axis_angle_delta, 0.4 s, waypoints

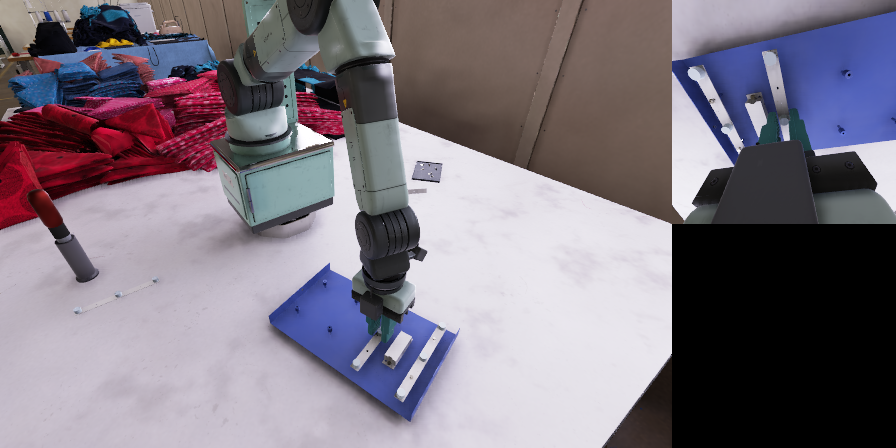R 492 -40 44, 2 0 -100, -95 -32 -2, 18. Camera 772 -308 553, -69 44 -58, 56 83 -3

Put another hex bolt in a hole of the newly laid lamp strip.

position: -0.2 0.2 2.4; rotation: -0.61 0.36 0.71 0.7
